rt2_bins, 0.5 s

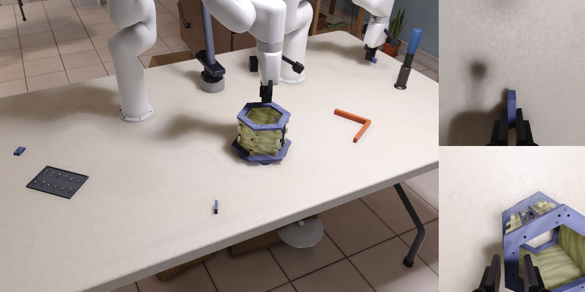R 379 18 932, 0 0 -100, 94 -34 0, 27. L 106 704 811, 0 0 -100, 24 -97 0, 8. Camera 1307 -566 1572, -72 33 -62, 42 91 0

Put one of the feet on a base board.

0 129 122 190 129 128 42 164 155 69 159 97 147 191 255
